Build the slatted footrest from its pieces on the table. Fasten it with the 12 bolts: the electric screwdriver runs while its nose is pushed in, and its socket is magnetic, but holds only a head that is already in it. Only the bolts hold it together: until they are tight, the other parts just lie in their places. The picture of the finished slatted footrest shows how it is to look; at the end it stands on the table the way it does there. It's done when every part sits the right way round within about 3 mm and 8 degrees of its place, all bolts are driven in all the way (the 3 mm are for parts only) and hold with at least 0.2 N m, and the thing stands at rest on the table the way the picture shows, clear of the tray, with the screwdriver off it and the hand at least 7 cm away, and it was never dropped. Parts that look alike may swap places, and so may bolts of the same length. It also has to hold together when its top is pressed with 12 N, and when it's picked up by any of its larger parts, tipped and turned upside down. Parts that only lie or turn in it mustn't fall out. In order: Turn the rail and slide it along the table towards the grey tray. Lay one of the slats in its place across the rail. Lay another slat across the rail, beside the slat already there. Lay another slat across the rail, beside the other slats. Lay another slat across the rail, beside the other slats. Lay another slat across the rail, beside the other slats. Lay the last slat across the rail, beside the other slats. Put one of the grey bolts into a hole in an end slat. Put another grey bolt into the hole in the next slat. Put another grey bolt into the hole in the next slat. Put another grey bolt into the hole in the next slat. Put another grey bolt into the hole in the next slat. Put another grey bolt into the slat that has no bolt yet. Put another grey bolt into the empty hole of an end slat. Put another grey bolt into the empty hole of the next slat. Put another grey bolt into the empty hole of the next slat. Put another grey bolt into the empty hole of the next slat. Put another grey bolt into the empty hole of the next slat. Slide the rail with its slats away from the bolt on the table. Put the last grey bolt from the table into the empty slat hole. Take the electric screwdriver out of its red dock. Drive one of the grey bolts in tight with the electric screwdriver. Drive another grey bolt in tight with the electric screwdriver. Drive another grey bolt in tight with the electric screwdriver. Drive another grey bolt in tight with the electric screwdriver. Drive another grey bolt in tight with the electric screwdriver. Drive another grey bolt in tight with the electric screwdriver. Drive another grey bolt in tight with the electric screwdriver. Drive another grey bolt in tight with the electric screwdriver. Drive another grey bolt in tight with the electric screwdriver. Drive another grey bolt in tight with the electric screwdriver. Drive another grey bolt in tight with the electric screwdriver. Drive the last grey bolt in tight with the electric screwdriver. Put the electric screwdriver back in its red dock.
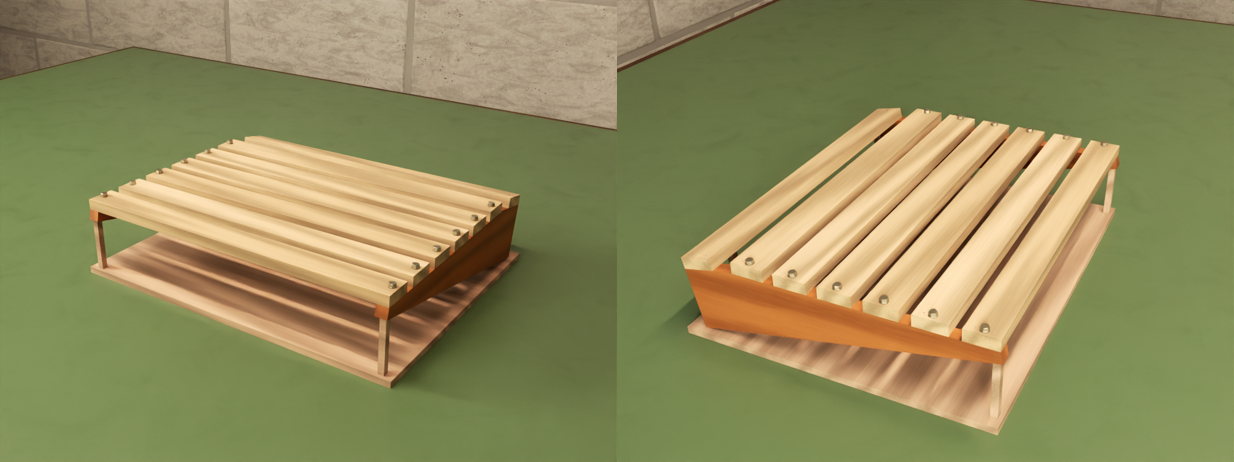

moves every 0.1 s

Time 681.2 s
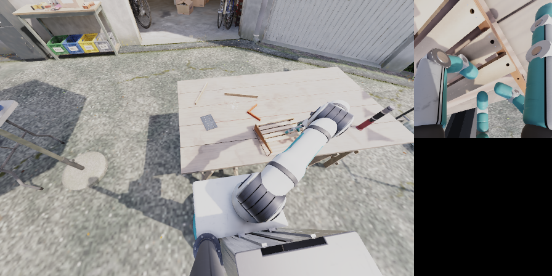C558 R665706380489599501522503403033t500475633i600468640m515520632r485519632l406469642e604595321 E492558

Rt500498500i510496492m501502500r499502500l485496491
R499497501l486496491
R499494502t500497499i506498495r499503500l490497492
R499492501t500495499i504499496m502504500r498505500
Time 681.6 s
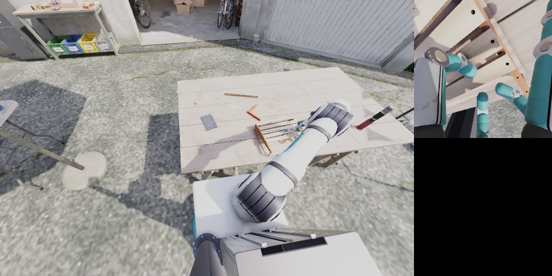C558 R665705381489599501522503403038t500473632i608465633m516521632r484521632l390464632e604595320 E492558

R498488499500498500500t500496500i504499496l497499497
R494483498500494499500i504499496l496499496
R489477499501487498500l496499496
R481472499501478496500
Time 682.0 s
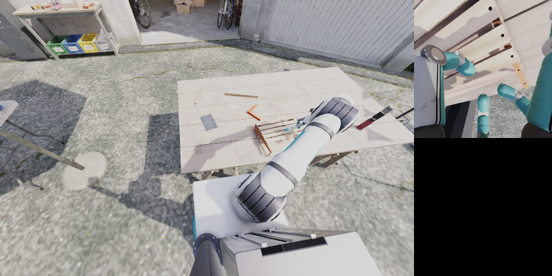C558 R663699381490600500532503405045t500469633i612464630m518524632r482525632l390465632e602588320 E492558

R475470499501472495500l498499498
R473470499501470495500
R475474499501473495500
R482480499501480496500l496499496
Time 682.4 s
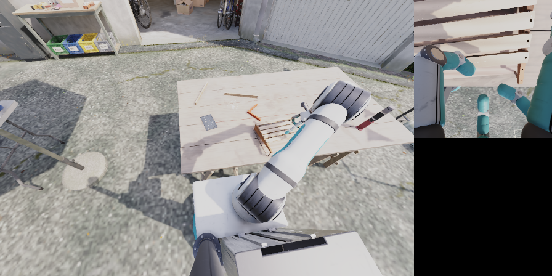C558 R653687381498600499567501426045t500469633i612464629m518525632r482525632l390464632e593572318 E492558

R488487499500487498500
R495494499500494500500
hold
hold
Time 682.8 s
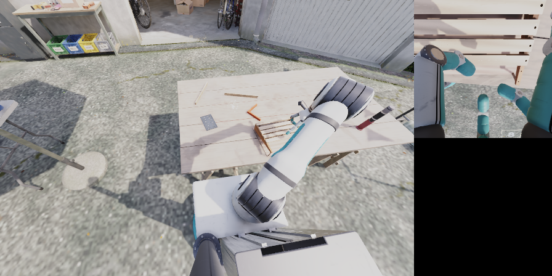C558 R650684381500600500576500435045t500469633i612464629m518525632r482525632l390465632e590568318 E492558

hold
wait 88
R499497499
R499493499
R499486499
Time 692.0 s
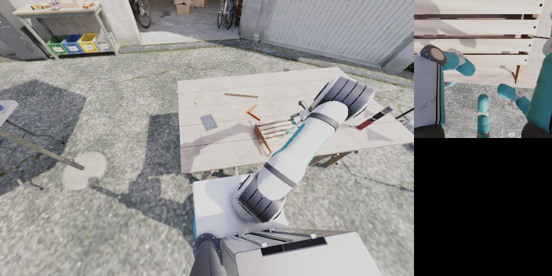C558 R650683381500600500575500434045t500469633i612464629m518525632r482525632l390465632e590568317 E492558

R500477499
R500469498
R500459498
R499455498
